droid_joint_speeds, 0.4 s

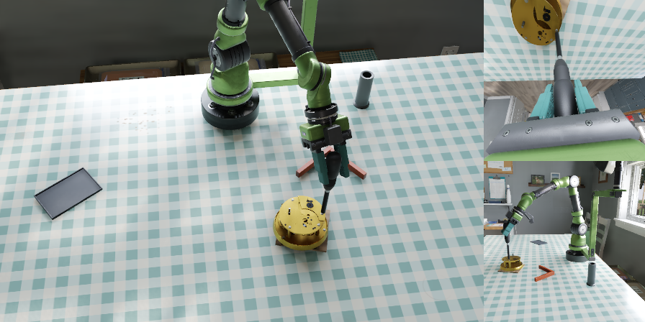R joints -27 9 -4 106 -16 34 3, 460 183 992, 55 16 -82, -28 96 0, 39. Camera 1229 -98 1974, -64 7 -76, 11 99 0

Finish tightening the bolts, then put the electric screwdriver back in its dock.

[-0.01, 0.01, 0.00, 0.06, 0.00, -0.08, 0.06, 0.69]
